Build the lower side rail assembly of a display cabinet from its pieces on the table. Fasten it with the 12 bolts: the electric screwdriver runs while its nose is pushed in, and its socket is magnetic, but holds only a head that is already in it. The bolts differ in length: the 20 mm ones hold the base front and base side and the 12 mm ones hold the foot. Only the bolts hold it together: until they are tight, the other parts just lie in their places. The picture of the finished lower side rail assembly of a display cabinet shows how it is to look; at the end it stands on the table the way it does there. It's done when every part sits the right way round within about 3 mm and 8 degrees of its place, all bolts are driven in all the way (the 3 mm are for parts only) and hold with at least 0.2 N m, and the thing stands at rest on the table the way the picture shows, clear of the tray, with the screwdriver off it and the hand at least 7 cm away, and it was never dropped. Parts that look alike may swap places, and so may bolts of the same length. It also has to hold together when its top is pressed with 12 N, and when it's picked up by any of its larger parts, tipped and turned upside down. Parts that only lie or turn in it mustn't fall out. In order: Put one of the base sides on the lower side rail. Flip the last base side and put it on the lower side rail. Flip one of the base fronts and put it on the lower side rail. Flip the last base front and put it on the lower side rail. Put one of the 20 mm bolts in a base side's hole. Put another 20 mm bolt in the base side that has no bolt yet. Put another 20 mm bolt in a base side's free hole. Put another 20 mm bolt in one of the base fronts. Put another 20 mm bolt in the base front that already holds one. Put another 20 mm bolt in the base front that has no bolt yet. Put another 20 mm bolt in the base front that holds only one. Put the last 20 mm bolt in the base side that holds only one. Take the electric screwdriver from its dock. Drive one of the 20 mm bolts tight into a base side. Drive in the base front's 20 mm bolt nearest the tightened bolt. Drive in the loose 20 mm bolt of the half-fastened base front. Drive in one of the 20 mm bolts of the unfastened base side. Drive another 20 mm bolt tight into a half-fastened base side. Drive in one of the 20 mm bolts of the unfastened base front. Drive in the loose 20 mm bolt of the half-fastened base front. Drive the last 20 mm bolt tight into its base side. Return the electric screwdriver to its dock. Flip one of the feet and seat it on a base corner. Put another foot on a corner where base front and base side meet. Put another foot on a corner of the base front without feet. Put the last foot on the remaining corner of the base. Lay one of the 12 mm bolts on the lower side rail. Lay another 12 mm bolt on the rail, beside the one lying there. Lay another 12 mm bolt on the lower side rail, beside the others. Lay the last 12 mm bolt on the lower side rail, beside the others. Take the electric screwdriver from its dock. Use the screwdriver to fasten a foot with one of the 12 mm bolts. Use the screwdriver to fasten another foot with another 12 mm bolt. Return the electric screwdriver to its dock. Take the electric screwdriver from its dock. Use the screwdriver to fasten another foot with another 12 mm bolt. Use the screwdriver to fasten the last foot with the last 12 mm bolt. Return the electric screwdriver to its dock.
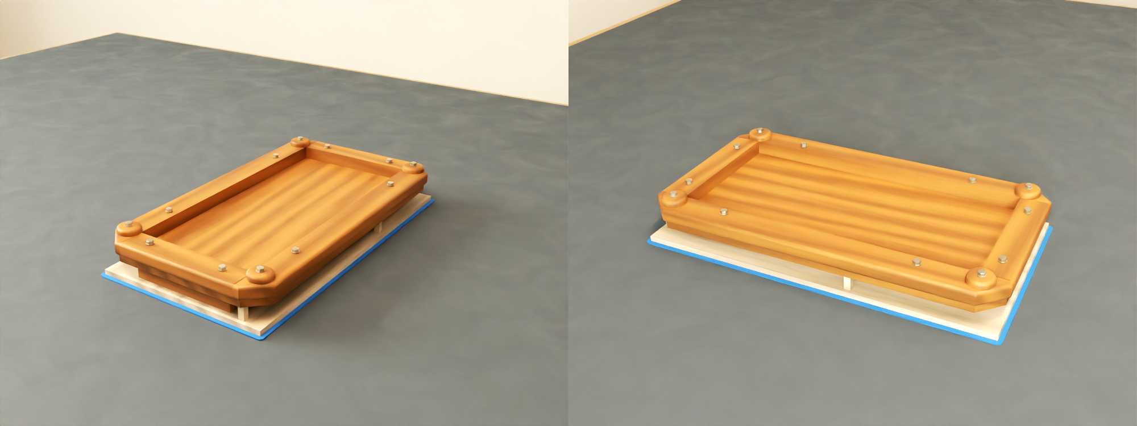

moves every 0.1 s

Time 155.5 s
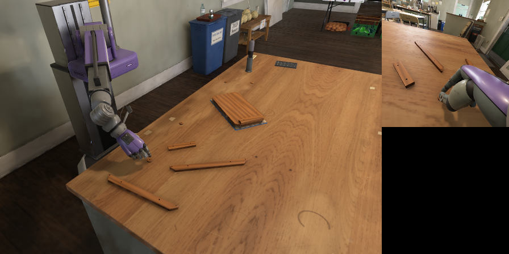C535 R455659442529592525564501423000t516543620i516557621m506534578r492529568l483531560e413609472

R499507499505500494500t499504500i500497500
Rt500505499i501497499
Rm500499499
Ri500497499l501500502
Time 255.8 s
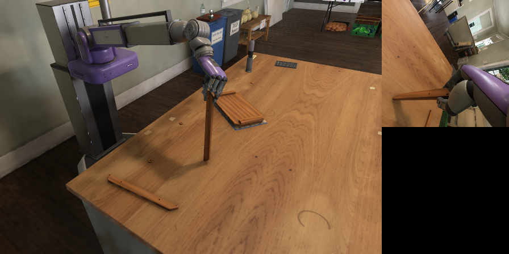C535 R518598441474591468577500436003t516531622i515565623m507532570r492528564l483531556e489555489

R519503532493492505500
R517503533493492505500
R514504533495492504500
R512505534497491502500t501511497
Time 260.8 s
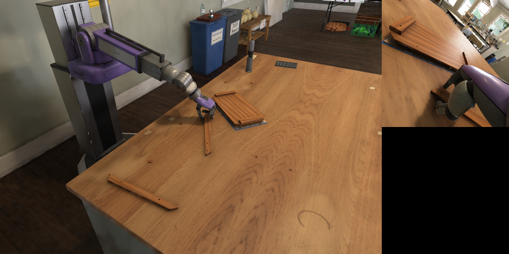C535 R519666517500600500600500494018t516520621i515572623m507534579r492529571l482530563e471610528

R499499500t500491501i500504500m500502505r500502505
Ri500503500m500501503r500502504l500501505
R499497500m499501503r500501503
R499495500m499501503l500501502
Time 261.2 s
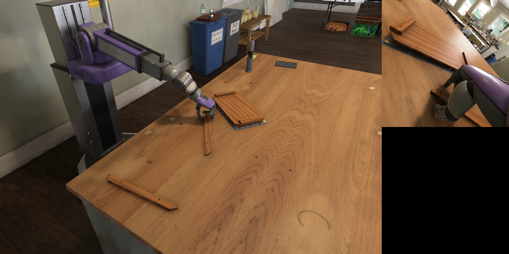C535 R519665517500600500600500494027t515513622i515575623m506536584r492532577l482531569e471610528

R499491500t500503500m500501503l500501502
R499488500t500506500l500501502
R499487500t500507499
R499489500
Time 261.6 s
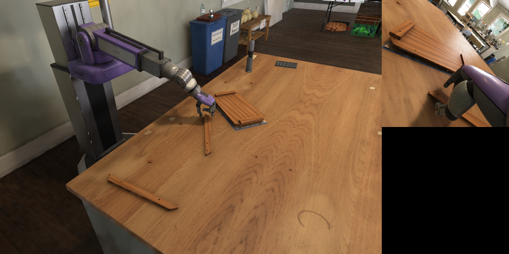C535 R519661517500600500600500494022t516519622i515575623m507536587r492532578l482532570e470607529

R499492500
hold
hold
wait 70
Rt499497501i500504500m499502503
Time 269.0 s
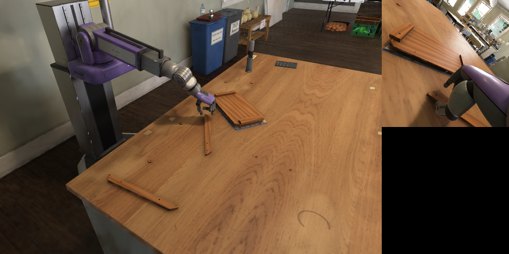C535 R519660517500600500600500494021t516520621i515575623m507536587r492532578l482532570e470605529

Rt499488502i502514499m498509518
Rt499478502i505522498m498534533
Rt500475500i505522497m501552532
Ri502516497m502555518
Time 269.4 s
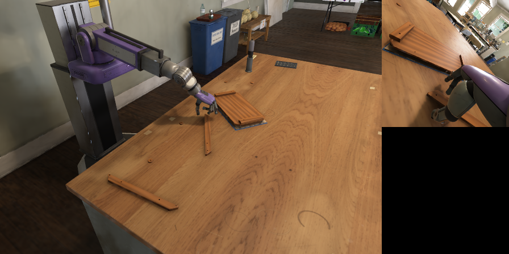C535 R519660517500600500600500494055t514504624i520592622m506556613r492532578l482532570e470605529

Rt501490498i504508498m500536504
Rm500519499
hold
Rt500499500
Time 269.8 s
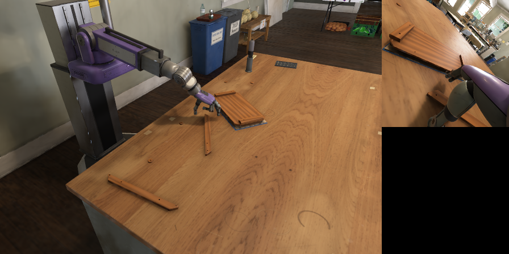C535 R519660517500600500600500494093t515491622i524604619m506603623r492532578l482532570e470605529

R499497499t500502500i500498501m500498500
R499490495t500505501m500498500
R499484489t500515502i500494502m500493501r500499496l501499498
R499483476t500527501i499488503m500487501l501499496
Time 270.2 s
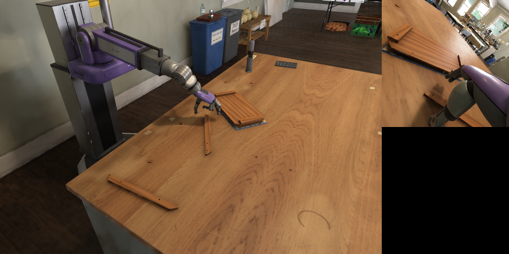C535 R519656515500600500600500494090t515496623i524601620m506602623r492532578l482532570e470602527

R499487464500499501500t501526500i499488503m500486501r500499496l502499496
R498494457t501529496i499485502m500483499r500499496l502499496
R498501457500499500500t502526493i499482502m500482497r500499496l501500496
R498508459500499500500t501522492i499481501m500482496r500499496l501499496
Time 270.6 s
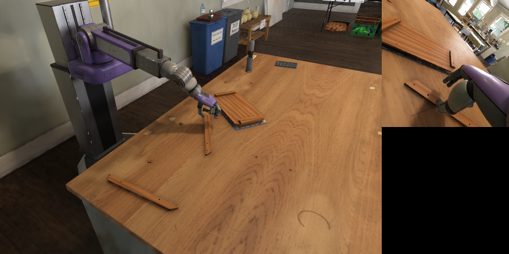C535 R518654499499600500600501496036t517531621i523582624m506581623r492530573l483531564e472600512

R499513463t501515493i500484499m500486496r500499496l501499496
R499514471t501509496i500485497m500487497r500499496l501500496
R499511479500500500500t501509496i500487496m500488497r500499496
R498505488t497477507i501507500m500506503r499502507l499502508
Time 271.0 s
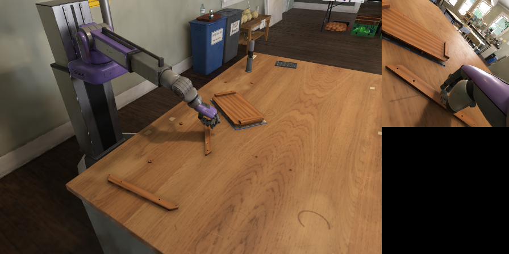C535 R518659486499600501600501496000t518547614i522561621m506563619r492529568l484530559e473605500

Rt497474508i501513501m500511504
Ri501512502l499501507
Rr500501503
R500499501l500501502
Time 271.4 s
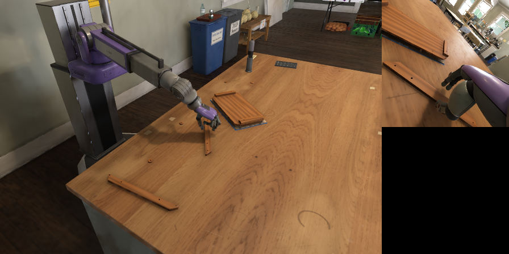C535 R518659485499600500600501496036t515522621i523574623m506573623r491531577l482531567e473605500

Rl500501504
Rm500501500
R499499500
Rl500500501
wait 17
R499504500500499500500
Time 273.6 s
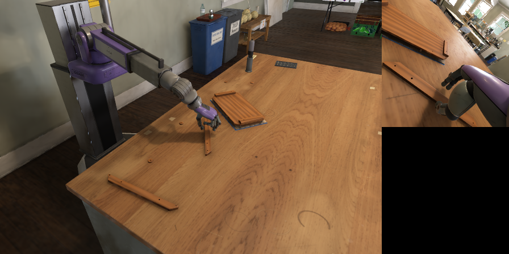C535 R518660485499600500600501496038t515521622i523574623m506574623r491532578l482532570e473605500

R499511501
R499514501
R499513501
R499507500
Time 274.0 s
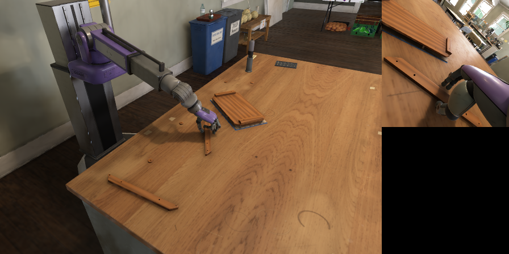C535 R518664486498600500600502497038t515521622i523574623m506574623r491532578l482532570e473610500

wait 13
R500500500
hold
R499500501
R499501501t500501500i500498500m500499500
Rt500504500i500495500m500496500
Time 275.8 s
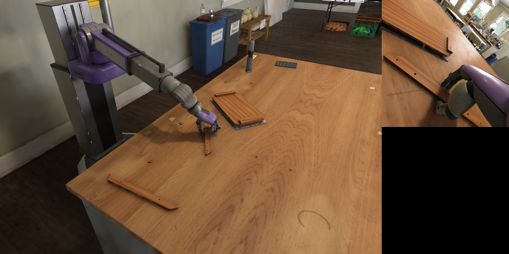C535 R518666486499600500600501497037t515521622i523573623m506574622r491532578l482532570e473610500

R499500500i500495500
Rt500504500i500495500
Rt500504500i500495500m500496500
Ri500495500
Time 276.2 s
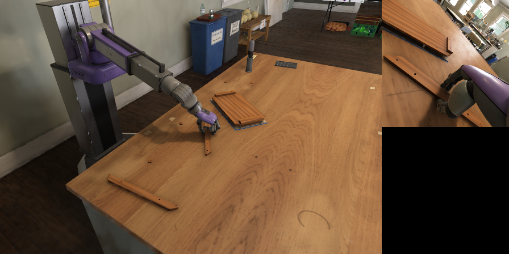C535 R518666486499600500600501497028t515526622i523567623m506571622r491532578l482532570e473610500

Rt500503500i500494499m500496500
Rt500504500i500498499m500496500
Rt500499500i500499500m500496500
Ri500501500m500496500
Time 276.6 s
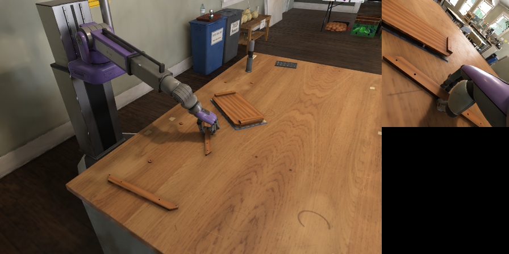C535 R518665486498600500600502497024t515527622i524565623m506566622r491532578l482532570e473610500

Rt500499500i500501500m500496500
Rm500496500
Rt500502500i500499500m501500500
Rt501507499i500496500m500498499r500499498l500500499
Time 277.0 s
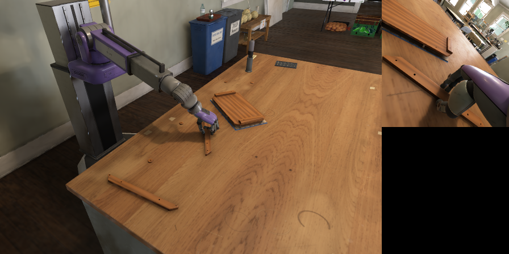C535 R518665486499600500600501497025t515525622i524566623m506564623r491532578l482532570e473610500

Rt501509497i499495499m500497498r500499496l501499496
Rt501508498l502499496
Rt501508498i499495499m500495499r500499496l502499496
Rr500499496l501499496
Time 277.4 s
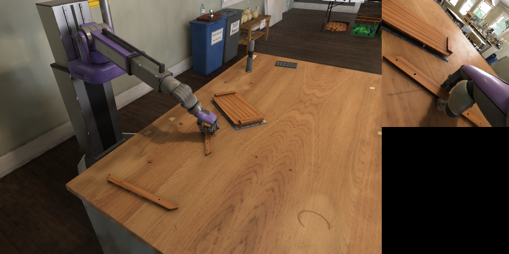C535 R518666486499600500600501497022t515528621i523564623m506564622r491531575l483531566e473610500

Rr500499496l501499496
R500493501m500496499r500499496l501500496
R501481502t500508498r500499496
R510472509500498500500r500499496l500500498
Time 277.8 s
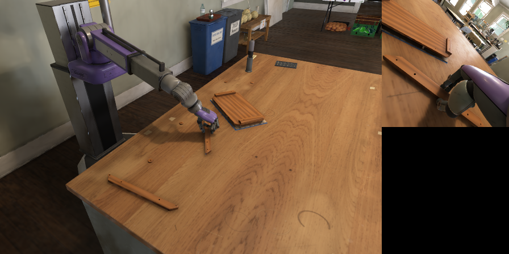C535 R518662486499600500600501497022t515527622i523564623m507564623r492529571l484530561e473608500

R521471520500496500500r500499496l500500498
R530473528500495500500r500499496
R533475532500494500500r500500496l500501499
R535477533500493500500
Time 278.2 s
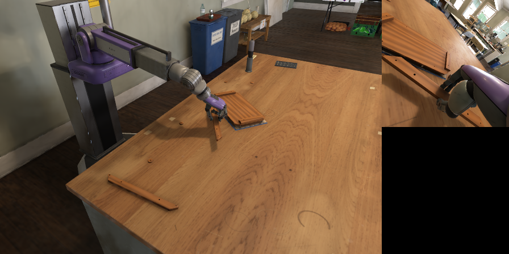C535 R529652496498600500600502504022t515527622i523564623m507564623r492528567l483530558e483598507

R536480535500493500500
R536485535500494499500t501508498r500500497
R537490536501493499500i500496499
R537495536501493499500
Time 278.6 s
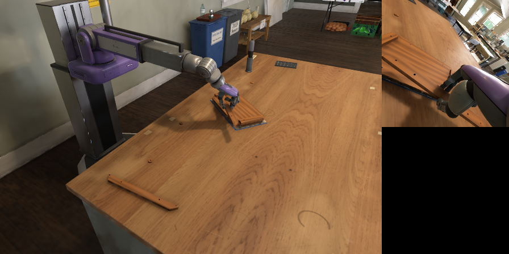C535 R545646511498600500599502513022t515527622i524564623m507564623r492529565l483531558e497593517

R537498537501493499500
R537501537500493499500
R538504537500493500500
R538506536500493500500
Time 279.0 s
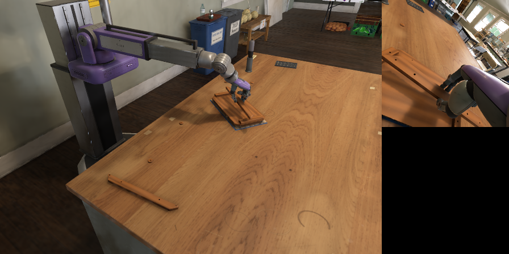C535 R561646526498600499597502523022t515527622i524564623m507564623r492529565l483531558e513594527

R538507536501493499500
R534508533501494499500
R528508528500495499500
R517509518500497499500m499495498
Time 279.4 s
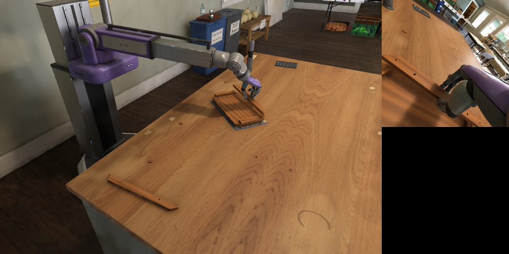C535 R575650539498600500595502532022t515527622i524564623m507564623r492529565l483531558e527597536

R508511508500498499500
R501509503
R499504500
hold
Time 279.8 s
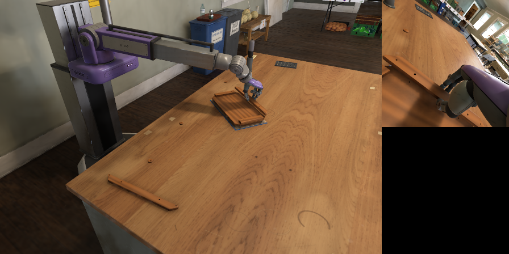C535 R577654542498600500594502534022t515527622i524564623m506564623r492529565l483531558e530601538

hold
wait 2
Rm500496499
hold
hold
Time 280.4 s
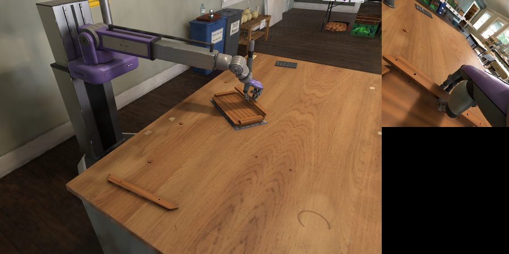C535 R577654542499600500594501534022t515527622i524564623m506564623r492529565l483531558e530601537

hold
hold
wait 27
Rm500495498
hold
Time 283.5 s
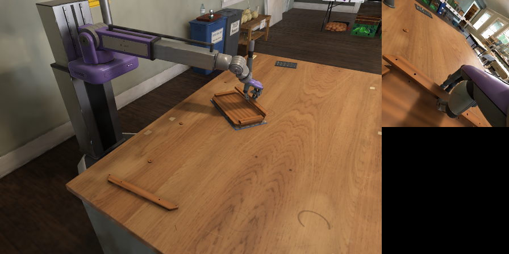C535 R577654542499600500594501534022t515527622i524564623m506564623r492529565l483531558e530601537

hold
hold
hold
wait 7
R499500500499500502500t501509498m500497499
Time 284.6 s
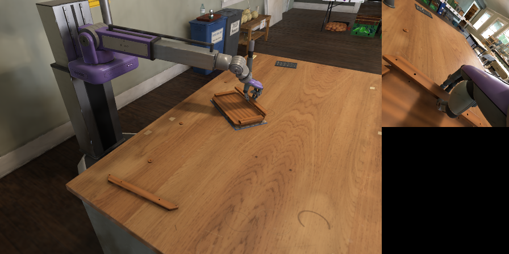C535 R577654542498600499594502534022t515527622i524564623m506564623r492529565l483531558e530601537

R500504501497501507500
R500506501495501511500
R500506500495501511500
R499504500497500508500
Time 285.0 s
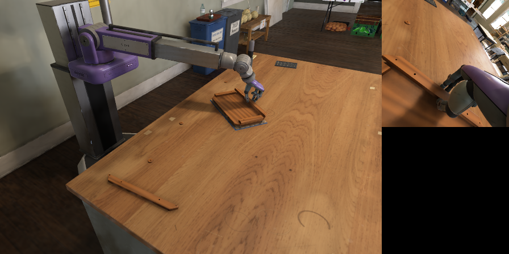C535 R577657542485599494593516532022t515528622i524564623m507564623r492529565l483531558e536601540

R498502500
R498502500499500502500
R498502499
R498501500500500500500
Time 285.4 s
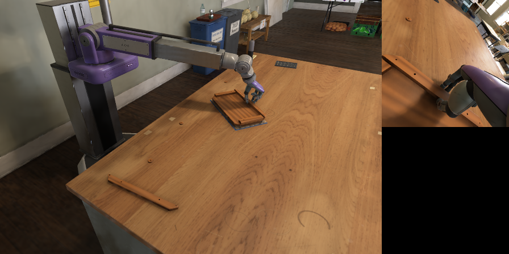C535 R577659542482598493593519532022t515528622i524564623m507564623r492529565l483531558e538601541

R497499499
R497499499500500499500
R497499499501500497500
R497499499502500495500
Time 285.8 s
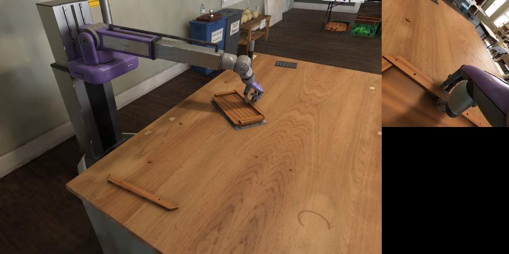C535 R576659541485599494593516532020t515529622i524563623m506564623r492529564l483531558e536602540

R496499499503500493500
R496499499503500492500i499495499m500496498l501500500
R497499499503500492500
R498499499502500493500
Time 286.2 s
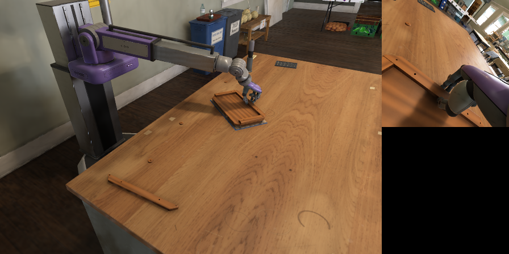C535 R576659541495600498594506533016t516531621i523562622m507562622r492529564l484531558e530604538

R498499499501500495500
R498498500501500497500
hold
R499499500
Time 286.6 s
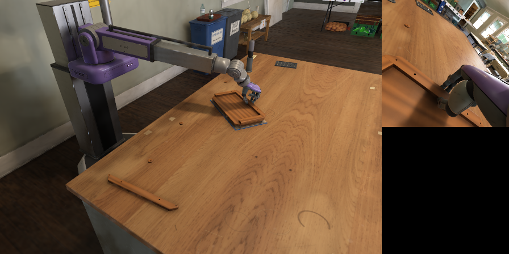C535 R576659541499600499595502533016t516531621i523561622m507562622r492529563l484531558e528605538

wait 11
Rt500504499i500498500m500499500
Rt500501500i500499500m500499500
Rt500499500i500501500m500501500
hold
Rt500499500i500501500m500502500
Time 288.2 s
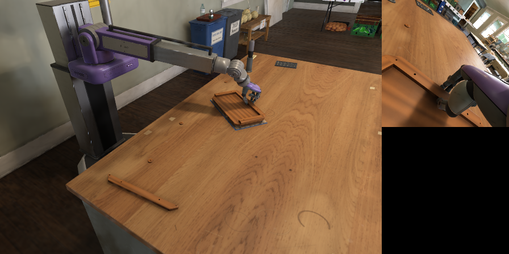C535 R576659541499600499595502533019t515529621i524563623m507563622r492529563l484531558e528605538

Ri500501500
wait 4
Rt500499500i500502500m500501500
Rt500495500i500508500m500505500r500500502l500500501
Rt500494500i500510500m500507500r500499505l499500502
Ri500509500m500507501r500501509l499500509
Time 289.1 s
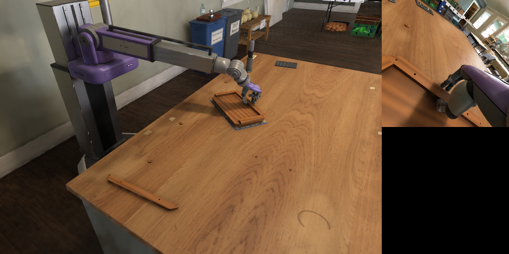C535 R576659541499600499595502533031t515524622i524571624m507570622r492528567l483531559e528605538

Rr500501509l499501510
Ri500500499r499502508l499501509
Rt500499500r499502505
hold
Rt500497501i500502500m500503500r500501502l500501502
